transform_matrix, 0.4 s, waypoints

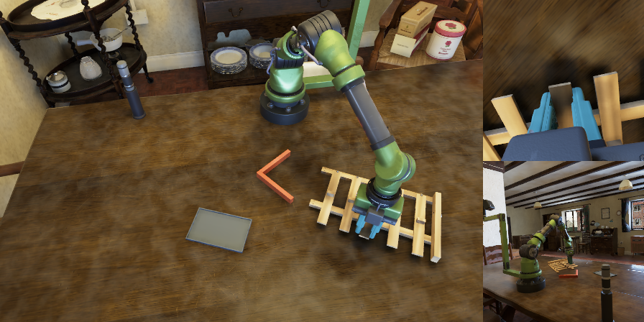R 511 88 787, 6 -4 -100, -56 -83 0, 22. Camera 884 -242 1508, -66 6 -74, 14 99 -4
matrix: 0.828 -0.558 0.055 0.511 -0.557 -0.830 -0.037 0.088 0.066 0.000 -0.998 0.787; gripper: 0.022

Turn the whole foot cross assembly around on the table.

matrix: 0.520 -0.854 0.034 0.485 -0.852 -0.521 -0.054 0.056 0.064 -0.001 -0.998 0.788; gripper: 0.000
